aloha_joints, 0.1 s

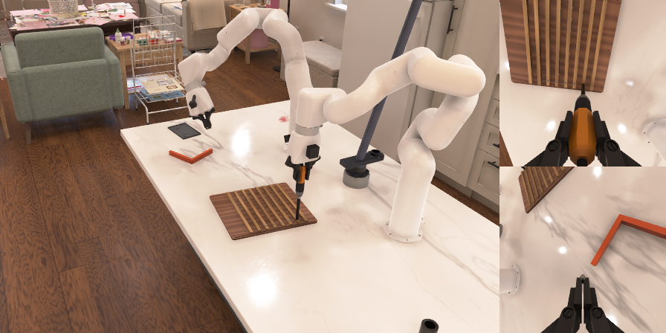R joints -32 16 -9 117 25 78 -106, 413 -511 880, -10 59 -80, 77 -47 -43, 2. L joints 33 -22 2 144 1 56 -57, 352 130 958, 2 -2 -100, -100 0 -2, 27. Camera 1141 1252 1740, -41 -77 -49, -89 46 2
[0.571, -0.382, 0.026, 2.516, 0.018, 0.979, -0.989, 0.30, -0.558, 0.282, -0.149, 2.041, 0.439, 1.364, -1.843, 0.02]

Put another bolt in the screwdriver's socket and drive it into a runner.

[0.571, -0.372, 0.023, 2.523, 0.023, 0.973, -0.993, 0.01, -0.571, 0.255, -0.113, 2.108, 0.524, 1.391, -1.987, 0.00]
